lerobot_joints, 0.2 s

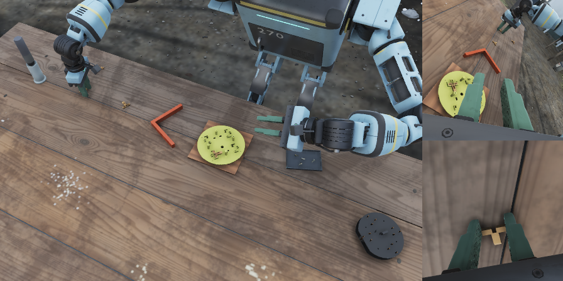R joints 108 76 -94 68 -87 74 -118, 469 -637 12, 0 0 -100, 94 35 0, 29. L joints 89 44 -49 103 118 -58 -17, 518 73 243, 0 -94 -34, -87 -17 47, 22. Torso joints 359. Base. Camera 1140 252 1068, -51 -27 -82, -44 90 -3
{"right_j1.pos": 108.2, "right_j2.pos": 75.7, "right_j3.pos": -94.1, "right_j4.pos": 68.3, "right_j5.pos": -87.0, "right_j6.pos": 74.1, "right_j7.pos": -118.1, "right_grip.pos": 27, "left_j1.pos": 88.9, "left_j2.pos": 43.6, "left_j3.pos": -49.3, "left_j4.pos": 103.2, "left_j5.pos": 118.5, "left_j6.pos": -58.1, "left_j7.pos": -17.2, "left_grip.pos": 20, "t1.pos": 358.8, "forward.pos": 0.0, "left.pos": 0.0, "turn_left.pos": 0.0}

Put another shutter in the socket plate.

{"right_j1.pos": 108.3, "right_j2.pos": 75.7, "right_j3.pos": -94.1, "right_j4.pos": 68.3, "right_j5.pos": -87.0, "right_j6.pos": 74.2, "right_j7.pos": -118.1, "right_grip.pos": 0, "left_j1.pos": 88.9, "left_j2.pos": 43.6, "left_j3.pos": -49.3, "left_j4.pos": 103.2, "left_j5.pos": 118.5, "left_j6.pos": -58.1, "left_j7.pos": -17.2, "left_grip.pos": 20, "t1.pos": 358.7, "forward.pos": 0.0, "left.pos": -0.2, "turn_left.pos": 0.0}
